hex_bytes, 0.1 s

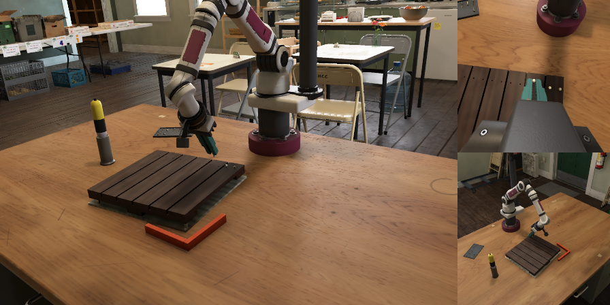R -74 416 1023, 21 82 53, 89 6 -45, 6. Camera 506, -3 38 92, 100 7 0

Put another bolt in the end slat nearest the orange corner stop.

7CA81583B7FA82780FFFF
